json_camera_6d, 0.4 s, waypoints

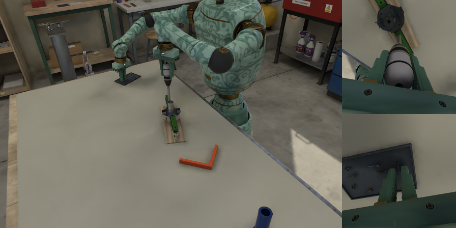R -301 -221 1658, -2 79 61, -61 48 -63, 9. L -16 -183 1204, 5 82 57, -83 -29 49, 36. Base. Camera 779, -5 -82 -57
{"right": {"position": [-0.301, -0.221, 1.658], "rotation": [0.789, 0.385, -0.478, -0.614, 0.475, -0.630], "gripper": 0.009}, "left": {"position": [-0.016, -0.183, 1.204], "rotation": [-0.562, 0.498, -0.660, -0.825, -0.287, 0.486], "gripper": 0.036}, "base": [0.000, 0.000, 0.000]}

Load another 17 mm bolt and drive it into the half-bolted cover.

{"right": {"position": [-0.301, -0.221, 1.658], "rotation": [0.789, 0.385, -0.478, -0.614, 0.475, -0.631], "gripper": 0.010}, "left": {"position": [-0.016, -0.180, 1.206], "rotation": [-0.563, 0.498, -0.660, -0.825, -0.288, 0.487], "gripper": 0.001}, "base": [0.000, 0.000, 0.000]}
